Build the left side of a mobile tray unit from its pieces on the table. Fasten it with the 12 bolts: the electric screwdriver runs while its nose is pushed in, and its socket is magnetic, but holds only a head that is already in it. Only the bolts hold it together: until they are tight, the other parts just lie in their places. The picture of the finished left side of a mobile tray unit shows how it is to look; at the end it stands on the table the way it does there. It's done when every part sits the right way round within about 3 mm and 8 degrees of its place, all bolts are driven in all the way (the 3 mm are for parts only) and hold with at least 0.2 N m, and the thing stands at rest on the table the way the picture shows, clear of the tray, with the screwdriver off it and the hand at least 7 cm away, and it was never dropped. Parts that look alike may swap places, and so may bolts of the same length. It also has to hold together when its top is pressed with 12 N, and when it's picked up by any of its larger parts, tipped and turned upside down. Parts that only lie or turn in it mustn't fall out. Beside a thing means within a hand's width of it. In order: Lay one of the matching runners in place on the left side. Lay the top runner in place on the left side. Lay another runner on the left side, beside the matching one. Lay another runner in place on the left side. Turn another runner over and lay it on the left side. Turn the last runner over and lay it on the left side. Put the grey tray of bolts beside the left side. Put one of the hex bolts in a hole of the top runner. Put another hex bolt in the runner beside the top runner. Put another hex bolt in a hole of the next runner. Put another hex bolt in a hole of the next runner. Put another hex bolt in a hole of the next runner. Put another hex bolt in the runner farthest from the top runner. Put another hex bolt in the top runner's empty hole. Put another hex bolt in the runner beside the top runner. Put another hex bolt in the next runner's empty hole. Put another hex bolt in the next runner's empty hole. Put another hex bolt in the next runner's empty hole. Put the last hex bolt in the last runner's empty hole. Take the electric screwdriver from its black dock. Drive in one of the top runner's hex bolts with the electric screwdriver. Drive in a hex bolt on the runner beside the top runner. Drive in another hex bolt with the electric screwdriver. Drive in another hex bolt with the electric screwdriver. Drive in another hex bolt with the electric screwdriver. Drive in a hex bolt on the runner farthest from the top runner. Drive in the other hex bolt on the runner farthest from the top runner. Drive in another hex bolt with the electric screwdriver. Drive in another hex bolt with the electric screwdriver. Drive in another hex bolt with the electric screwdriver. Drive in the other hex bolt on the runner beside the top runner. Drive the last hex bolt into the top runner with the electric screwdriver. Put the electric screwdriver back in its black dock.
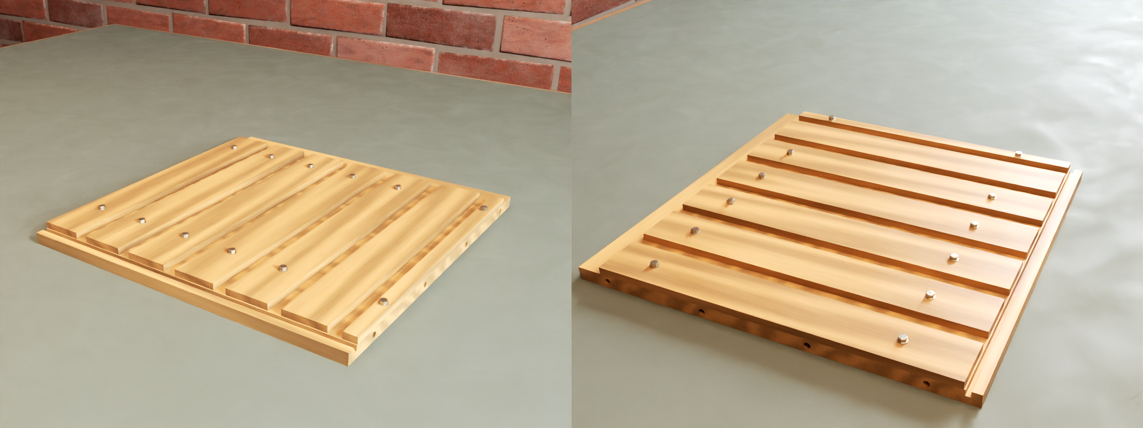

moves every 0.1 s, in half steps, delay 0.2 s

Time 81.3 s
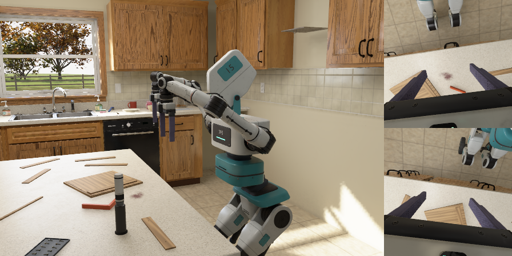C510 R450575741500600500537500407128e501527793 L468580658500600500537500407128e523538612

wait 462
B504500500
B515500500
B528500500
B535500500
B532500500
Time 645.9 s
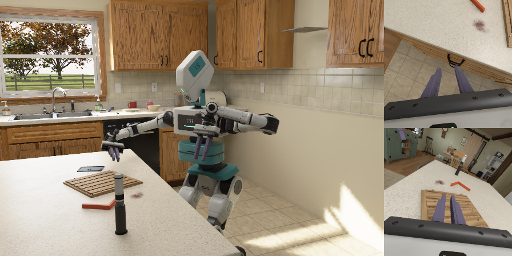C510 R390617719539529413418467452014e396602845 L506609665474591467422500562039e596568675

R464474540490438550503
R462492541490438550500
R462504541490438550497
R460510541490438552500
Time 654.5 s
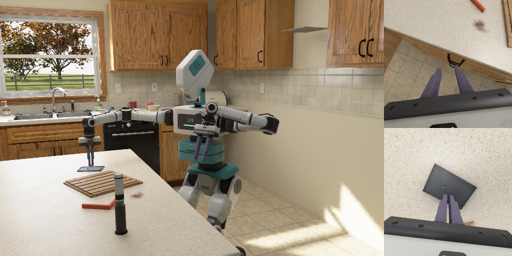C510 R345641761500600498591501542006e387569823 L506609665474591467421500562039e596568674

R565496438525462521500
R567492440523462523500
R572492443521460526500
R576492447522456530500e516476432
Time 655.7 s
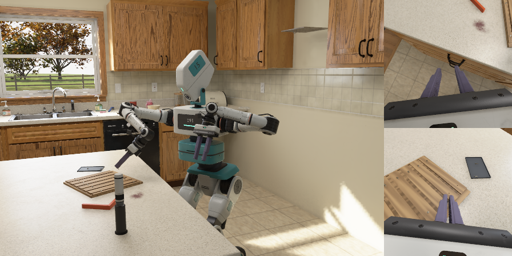C510 R393634727425566500504504600006e400557776 L506609664474591467421500562039e596568674

R511518491503482510500
R498518496502494504500
R496512498
R498504498500500500500
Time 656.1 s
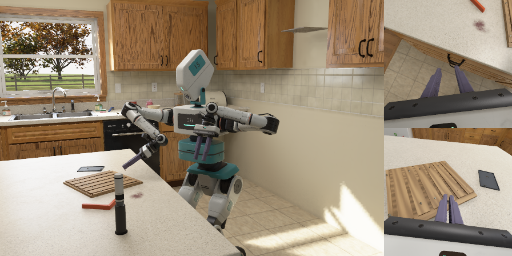C510 R399636724418555486482500598006e403559771 L506609665474591467422500562039e596568674

hold
hold
hold
hold
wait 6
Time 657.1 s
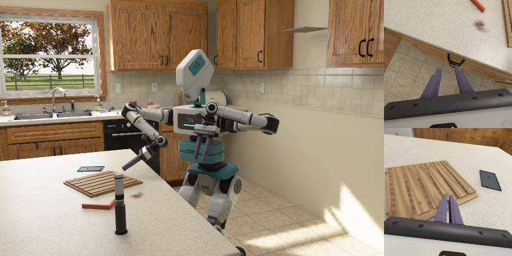C510 R399637724418555486482499598006e403559771 L506609664474591467422500562039e596568674

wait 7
R498500500
R484502498500500502500
R465504494
R453506491
R448506490498500502500
R461508492
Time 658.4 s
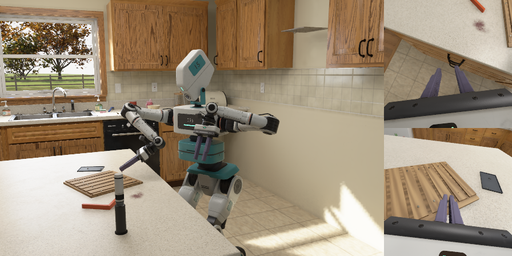C510 R392638723417554486483499598006e401559774 L506609664474591467422500562039e596568674

R479510494
R490510497
R494508499
R496506500
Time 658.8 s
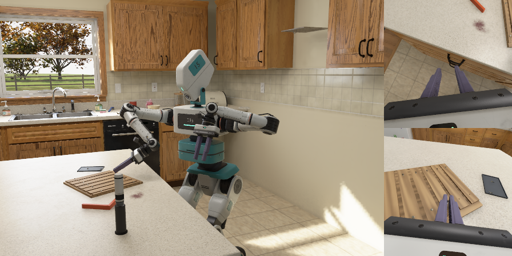C510 R386640722417553486483499598006e400560775 L506609664474591467422500562039e596568674

R498506500
hold
R498502498
hold
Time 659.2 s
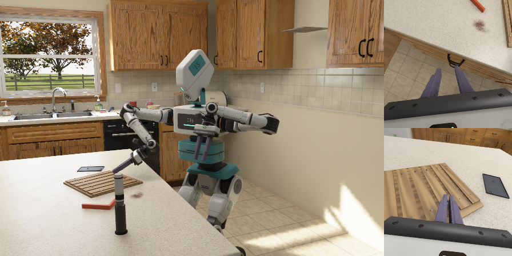C510 R385641722417553486483499598006e400561775 L506609664474591467421500562039e596568674

R498502500500500502500
R498502500499500508500
R500500500497500512500
R500500500496500517500
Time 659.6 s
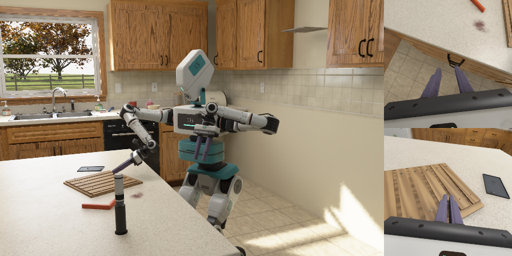C510 R385641722415551485483499598006e400561774 L506609665474591467421500562039e596568674

R502500500495500523500
R504500500497500523500
R504500500496500521500e523518469
R502502502496500517500
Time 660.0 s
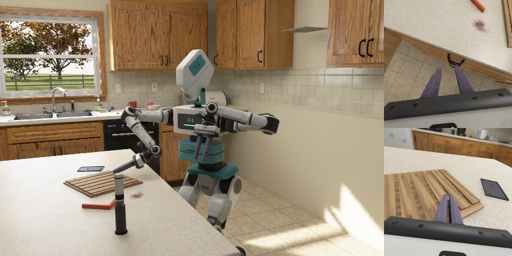C510 R386641722408537484482499598006e404566768 L506609664474591467421500562039e596568674

R502502502497500512500
hold
hold
hold
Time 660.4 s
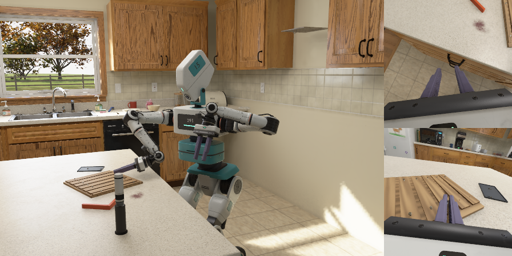C510 R386641722405528483482500598006e407569764 L506609664474591467422500562039e595568674

hold
hold
hold
hold
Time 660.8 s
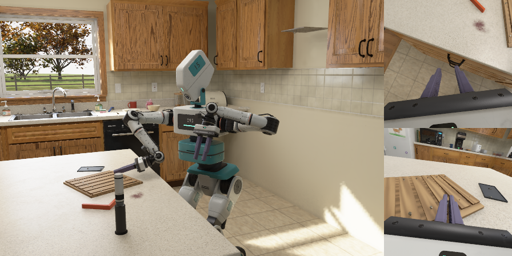C510 R386641722406528483482500598006e407569764 L506609664474591467422500562039e595568674

hold
hold
hold
hold
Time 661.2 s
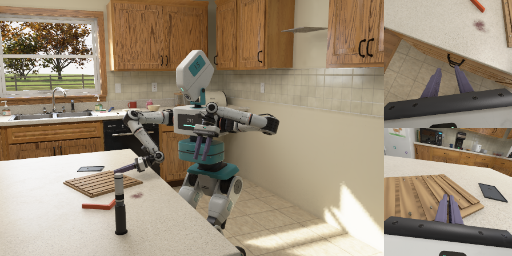C510 R386641722406528483482500598006e407569764 L506609664474591467422500562039e595568674

hold
hold
hold
hold
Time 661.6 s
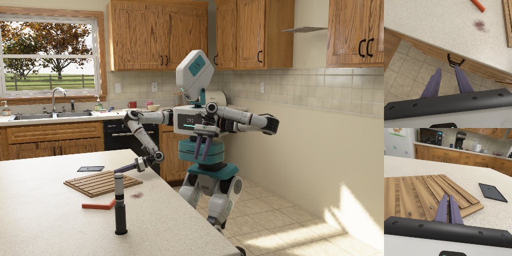C510 R386641722406528483482500598006e407569764 L506609664474591467422500562039e595568674

hold
hold
hold
hold
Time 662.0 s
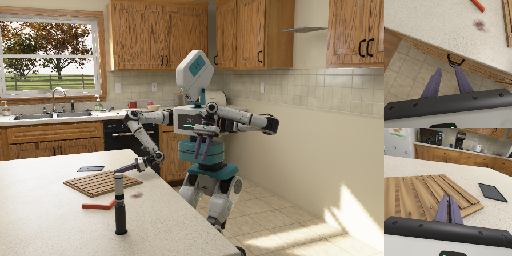C510 R386641722406528483482500598006e407569764 L506609664474591467421500562039e595568674

hold
hold
hold
hold
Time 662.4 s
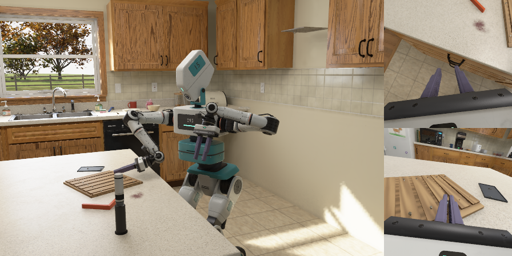C510 R386641722406528483482500598006e407569764 L506609664474591467421500562039e595568674

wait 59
R500500500500500500514
R500500500500500500508
hold
hold
hold
hold
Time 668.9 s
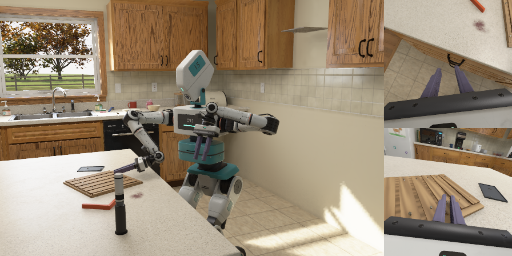C510 R386641722406528483482500598014e407569764 L506609664474591467422500562039e595568674

R500496500
R500486500
R490472499496496498500
R471460497491490493500
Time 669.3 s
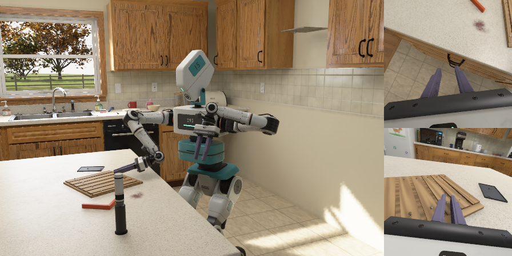C510 R386640722406528483482500598014e407568764 L506609664474591467422500562039e595568674

R449454498484482486500
R429454496478472480500
R421460497475466479500
R425466499478464480500
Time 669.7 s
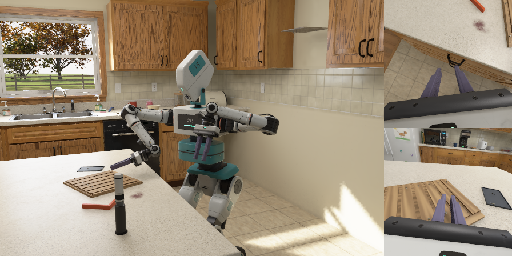C510 R378632721410533470472511596014e397555783 L506609664474591467422500562039e596568674

R433470498480464484500e462506678
R438472501482460488500e476546688
R438474505483456492500e497568684
R443478511485452496503e517578659
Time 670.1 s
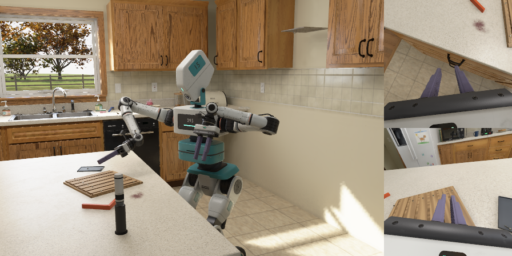C510 R362624721428537442451531581014e389556822 L506609664473591467422499562039e596568675

R452484516492450501500e527576626
R458488521495448507500
R461494525499446510497
R460502533512442515500
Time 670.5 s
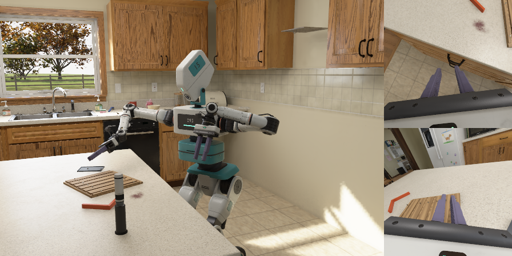C510 R350620723455532417426539555014e394571850 L506609665473591467422500562039e595569674

R458506539522440518500
R458504541531442523500
R455510548545446527500
R452518554560454527500
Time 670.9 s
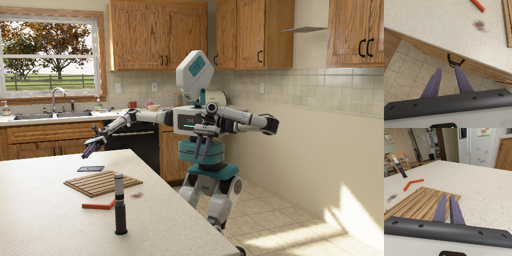C510 R341620731490539408405524521011e393574848 L506609665474591467422500562039e595569674

R455524560568466526500
R469532566575480521500e487458425
R486542572580490517500
R503554576582500511500e497474442
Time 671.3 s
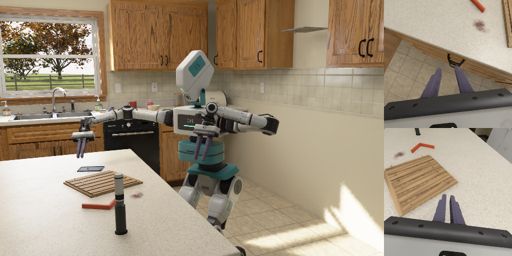C510 R331624744505575434400502495011e388565830 L506609664474591467421500562039e595568674

R517556579579510505500e498490446
R522556570569514502500
R520550552555512502500e496510452
R514538531532508500500
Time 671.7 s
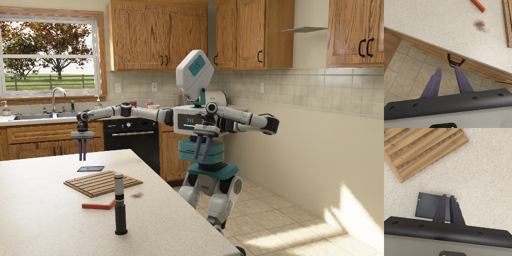C510 R333635761500599487400500496011e388562818 L506609665474591467421500562039e595569674

R508528513514504498500
R502514504
hold
hold
